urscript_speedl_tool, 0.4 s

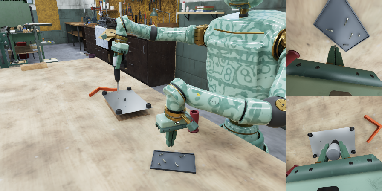R -146 266 1082, -23 96 -13, -48 0 88, 31. L 88 447 656, -7 99 15, -93 -1 -36, 2. Base. Camera 1251, -1 37 93, 100 2 0

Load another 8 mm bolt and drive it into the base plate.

speedl(in_tool([0.000, 0.000, 0.000, 0.00, 0.00, 0.00]), a=5) # right
rq_move(254) # right
speedl(in_tool([-0.061, -0.031, 0.001, 0.18, -0.62, -1.71]), a=5) # left
rq_move(247) # left
set_base([0.000, 0.000, 0.000])
